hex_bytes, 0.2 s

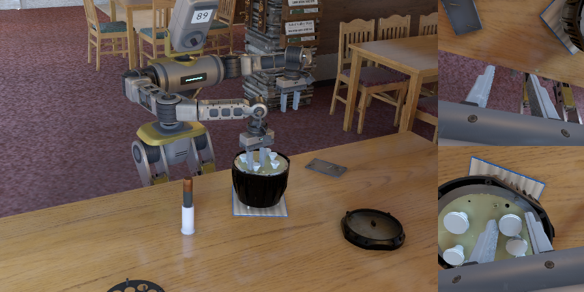R 145 812 1537, 2 100 1, -85 2 -52, 39. L 286 709 1813, 0 100 0, -87 0 -49, 46. Base. Camera 991, 1 44 90, 100 -2 0

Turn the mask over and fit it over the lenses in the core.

8007FF7E080080080095F800800800800800800960800800800
